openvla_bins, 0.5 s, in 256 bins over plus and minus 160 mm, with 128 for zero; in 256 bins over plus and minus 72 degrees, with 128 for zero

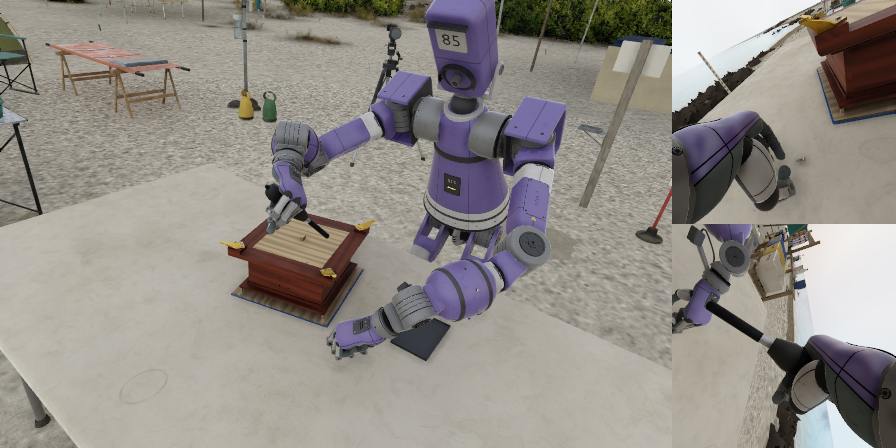R -130 14 878, -53 84 -6, 57 31 -76, 0, tips 12 50 118, 20 32 117, 7 40 72, -10 38 69. L 26 292 996, -12 76 64, 99 10 6, 3, tips 17 -34 107, 18 -60 108, 7 -44 74, -10 -40 66. Base. Camera 763, 7 -87 -49

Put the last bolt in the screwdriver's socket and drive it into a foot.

128 128 128 128 128 128 0 128 128 128 128 128 128 128 128 128 128 128 128 119 134 147 128 128 128 8 128 128 128 128 128 128 128 128 128 128 128 128 128 128 128
